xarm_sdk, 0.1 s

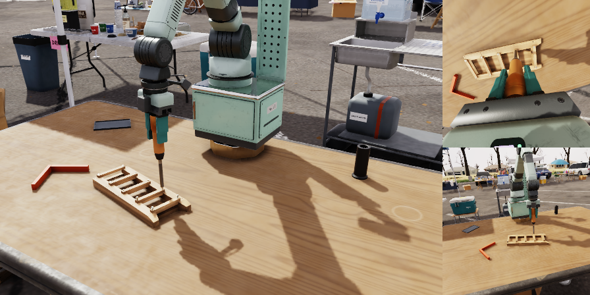R 432 -6 195, 3 0 -100, 27 96 1, 34. Camera 1232 675 616, -78 -47 -40, -52 86 0
arm.set_servo_cartesian([431.5, -6.1, 194.8, 179.5, 1.9, 164.4])
arm.set_gripper_position(307)

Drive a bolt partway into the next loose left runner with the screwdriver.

arm.set_servo_cartesian([432.4, -4.4, 194.7, 179.6, 2.4, 164.5])
arm.set_gripper_position(0)
